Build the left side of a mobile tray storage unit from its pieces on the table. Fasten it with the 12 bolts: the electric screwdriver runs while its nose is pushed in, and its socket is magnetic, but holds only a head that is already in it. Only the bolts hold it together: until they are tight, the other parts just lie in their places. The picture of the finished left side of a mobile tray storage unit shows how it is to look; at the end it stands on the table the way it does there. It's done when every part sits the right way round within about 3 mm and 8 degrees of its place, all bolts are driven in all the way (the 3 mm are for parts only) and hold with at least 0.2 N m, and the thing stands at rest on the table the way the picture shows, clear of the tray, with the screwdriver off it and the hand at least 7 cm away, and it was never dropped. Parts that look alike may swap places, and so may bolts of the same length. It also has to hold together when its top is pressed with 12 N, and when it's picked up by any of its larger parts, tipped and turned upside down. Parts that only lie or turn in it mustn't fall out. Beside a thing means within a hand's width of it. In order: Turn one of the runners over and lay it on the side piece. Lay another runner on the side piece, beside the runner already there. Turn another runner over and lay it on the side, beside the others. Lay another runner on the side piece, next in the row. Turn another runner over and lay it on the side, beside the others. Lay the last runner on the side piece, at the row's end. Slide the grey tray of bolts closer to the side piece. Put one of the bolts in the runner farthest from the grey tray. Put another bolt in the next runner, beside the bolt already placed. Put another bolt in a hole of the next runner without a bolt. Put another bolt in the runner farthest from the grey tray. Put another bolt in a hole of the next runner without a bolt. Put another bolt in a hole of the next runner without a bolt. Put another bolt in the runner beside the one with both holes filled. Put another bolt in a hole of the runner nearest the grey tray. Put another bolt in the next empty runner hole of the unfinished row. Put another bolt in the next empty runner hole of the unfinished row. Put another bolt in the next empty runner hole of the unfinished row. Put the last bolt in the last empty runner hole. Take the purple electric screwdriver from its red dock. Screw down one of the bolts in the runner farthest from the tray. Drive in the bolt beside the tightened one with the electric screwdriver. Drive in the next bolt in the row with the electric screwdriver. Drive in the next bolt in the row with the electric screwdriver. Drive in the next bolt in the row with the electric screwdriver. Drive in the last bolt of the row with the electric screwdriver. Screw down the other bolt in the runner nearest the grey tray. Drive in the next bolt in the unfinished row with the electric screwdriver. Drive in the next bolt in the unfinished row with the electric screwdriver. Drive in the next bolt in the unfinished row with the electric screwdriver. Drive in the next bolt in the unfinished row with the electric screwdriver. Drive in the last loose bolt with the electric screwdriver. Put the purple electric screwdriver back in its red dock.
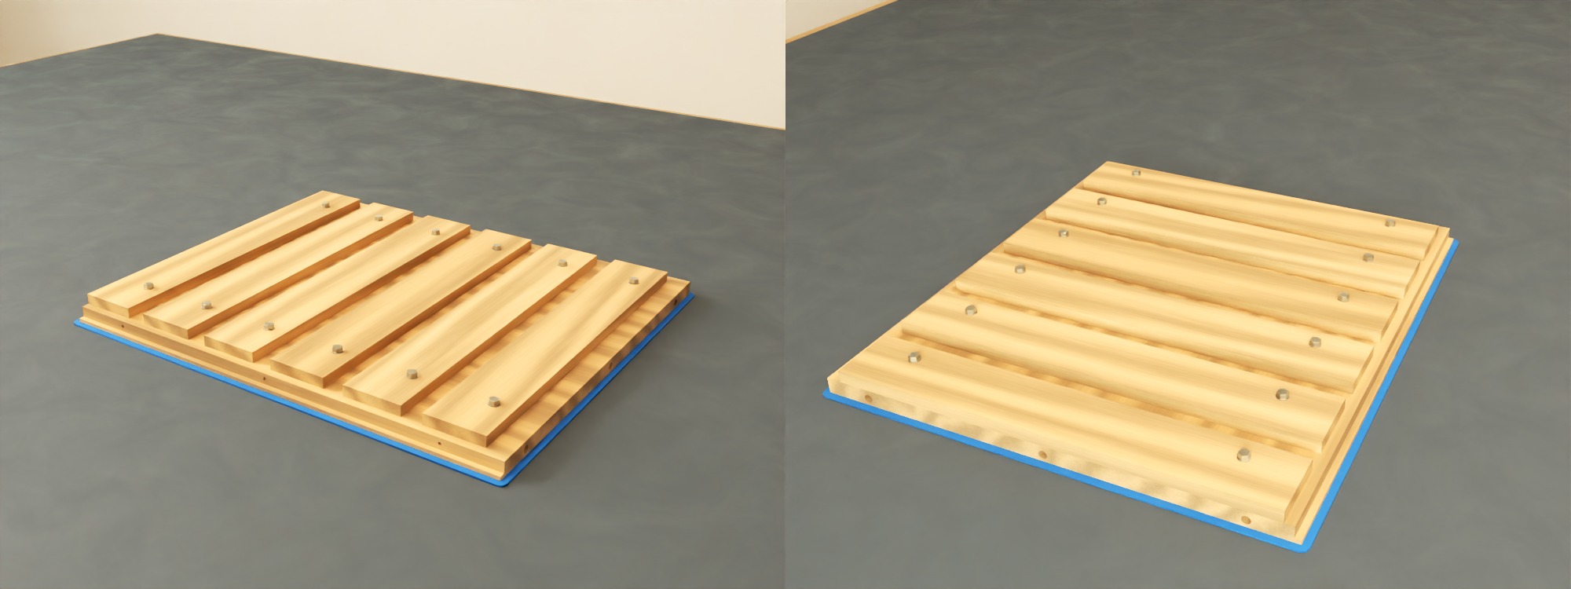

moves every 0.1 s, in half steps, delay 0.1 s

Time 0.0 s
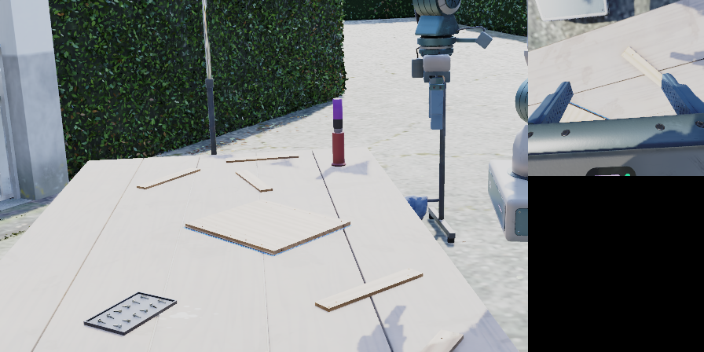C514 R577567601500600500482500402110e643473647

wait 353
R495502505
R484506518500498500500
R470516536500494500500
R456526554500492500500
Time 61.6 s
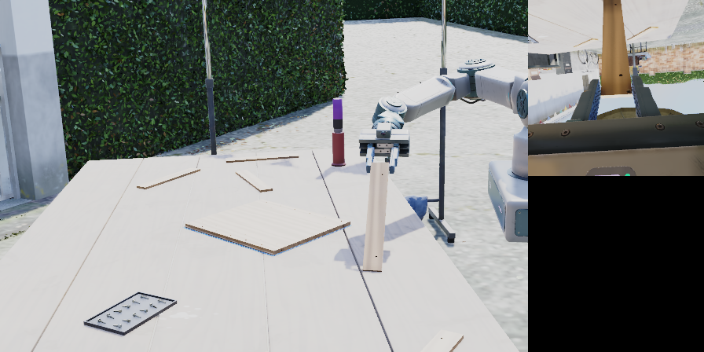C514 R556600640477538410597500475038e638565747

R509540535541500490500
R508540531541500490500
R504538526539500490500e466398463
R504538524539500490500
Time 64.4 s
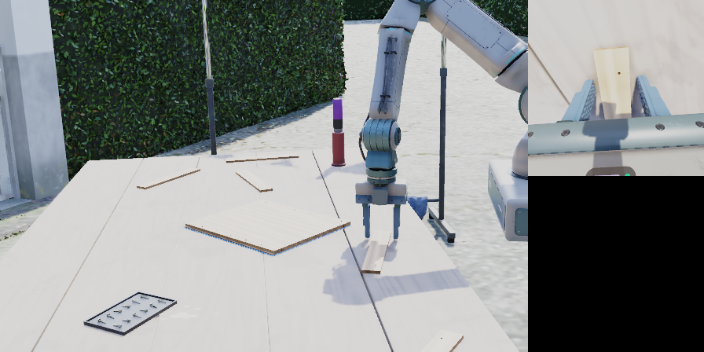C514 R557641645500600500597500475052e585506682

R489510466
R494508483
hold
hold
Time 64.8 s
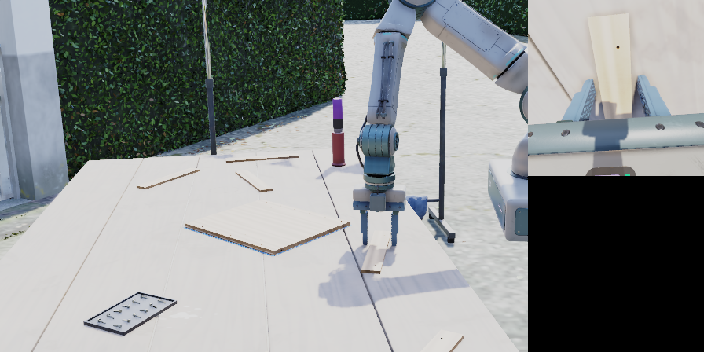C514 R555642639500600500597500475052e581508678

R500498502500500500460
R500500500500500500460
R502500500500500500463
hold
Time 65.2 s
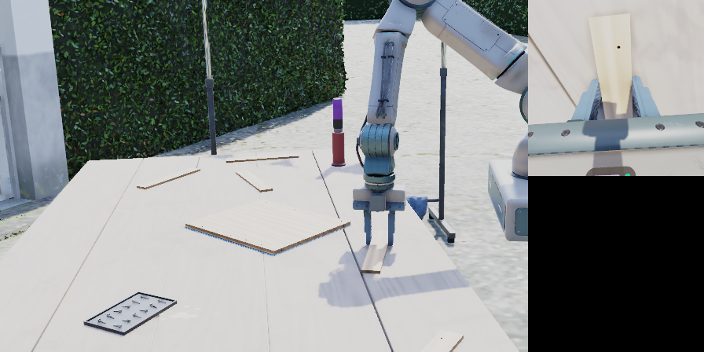C514 R555642639500600500597500475037e581508678

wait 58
R500498500
R498486500
R496468501
R489446507500504500500
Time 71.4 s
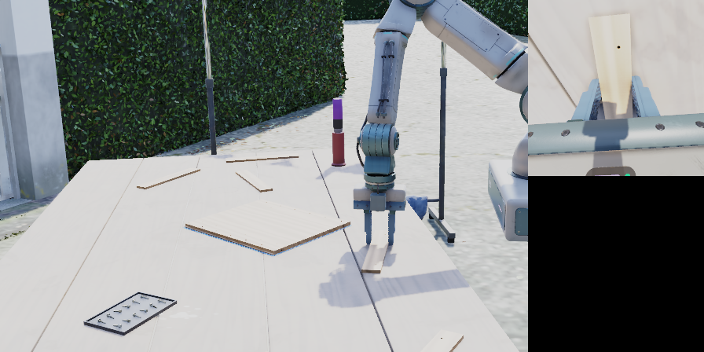C514 R555641639500600500597500475037e582507678

R477432514500510500500
R454440532500520500500
R431458548500530500500
R422480559500536500500e501520539
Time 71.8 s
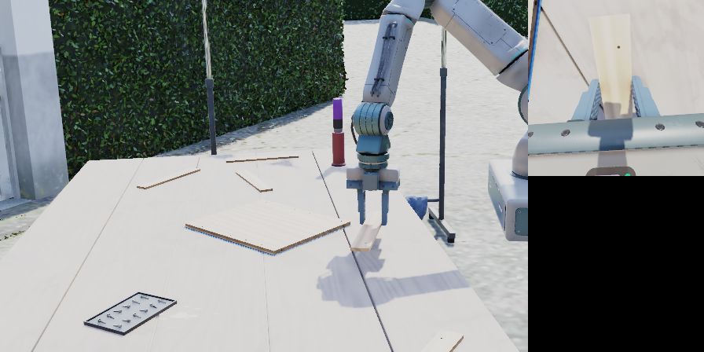C514 R549628644500600500594500466037e589502684

R425492562500536500500
R428502565500536500500
R424504566500538500500
R429514561500534500500
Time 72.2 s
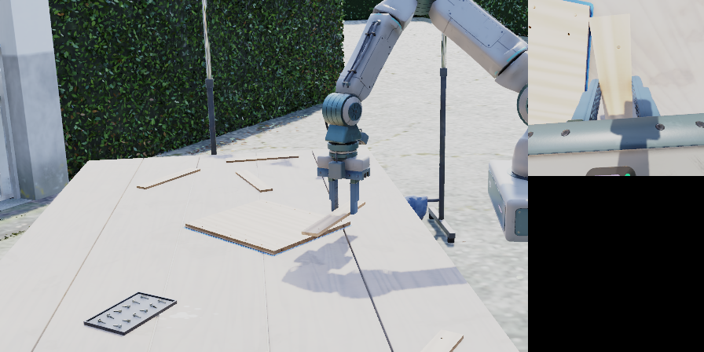C514 R535627655500600500584500446037e588507690

R438524550500530502500
R461532532500520502500
R479530515500510502500
R496520507
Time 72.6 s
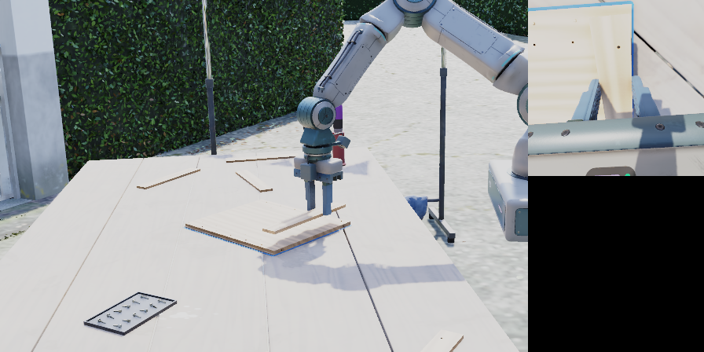C514 R523631665501600500571499430037e583514693

R500510502
hold
hold
hold
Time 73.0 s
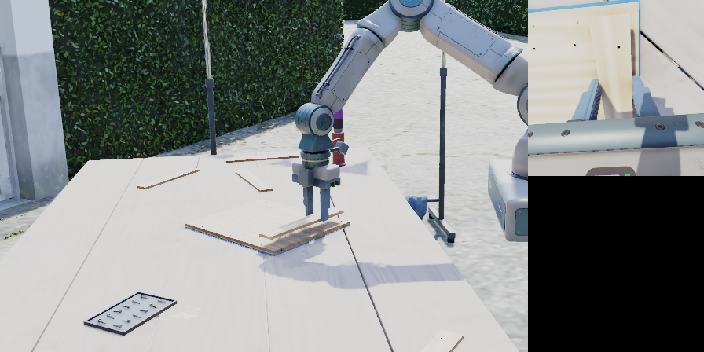C514 R522634666500600500570500429037e582516693

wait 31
R500506500
R500516500
R500522500
R498522500
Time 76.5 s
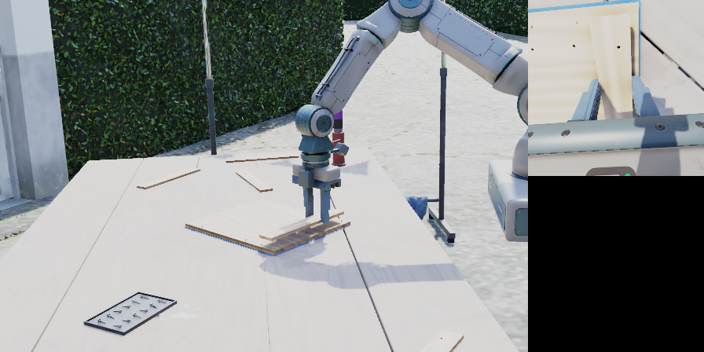C514 R522635666500600500570500429037e581516693

R500516502
R500512502
R502506501
R502504500
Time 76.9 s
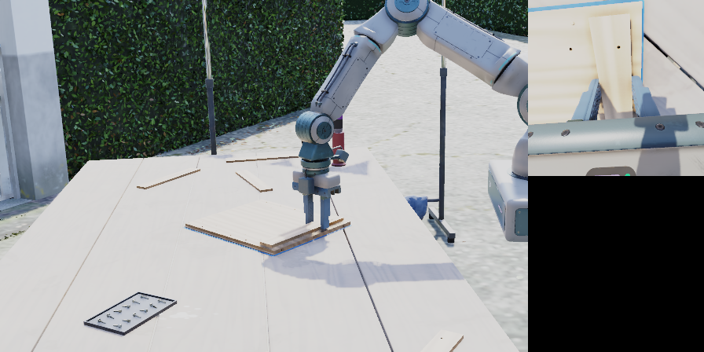C514 R522639666500600500570500429037e580518693

hold
R500504498
R498504500
R499504502500502498500
hold
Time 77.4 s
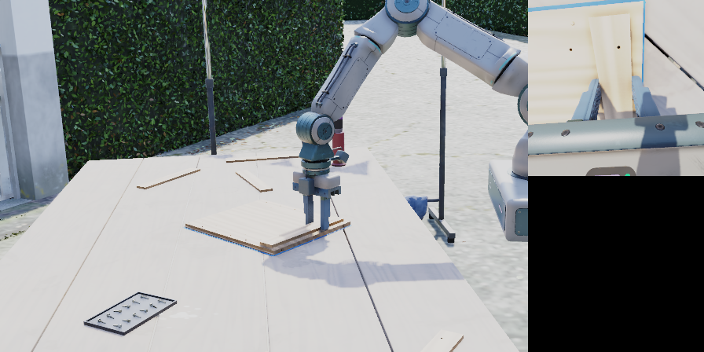C514 R522639666500600500570500429037e580519693

R502502501
R502502500
R502502500500500500500
hold
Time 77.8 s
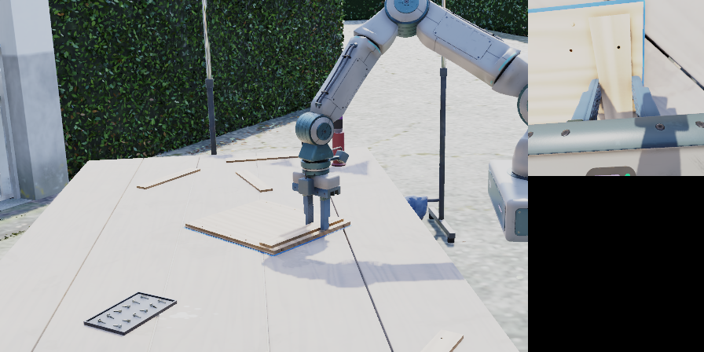C514 R522639666500600500570500429037e580519693

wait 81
R500502500
R500502500500500500514
R500502500500500500506
hold
hold
